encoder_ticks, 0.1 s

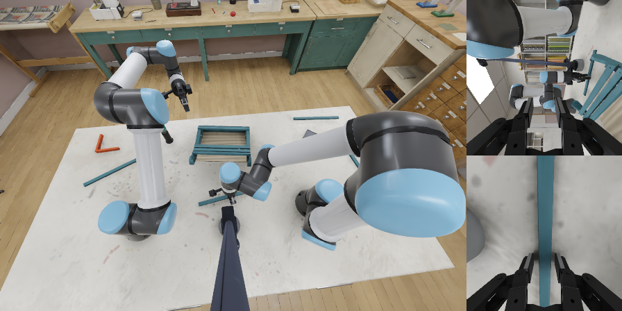R joints 59 7 136 144 90 -41, 146 -19 28, 0 1 -100, 99 16 0, 34. L joints 6 49 48 7 69 -90, 518 151 300, -96 -26 0, 1 0 -100, 35. Camera -94 -7 847, 49 -6 -87, -11 -99 0
2714,2133,3599,3686,3067,1584,34,2114,2601,2592,2122,2830,1024,35

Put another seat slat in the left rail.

2714,2134,3600,3687,3067,1584,0,2114,2601,2592,2122,2830,1024,35
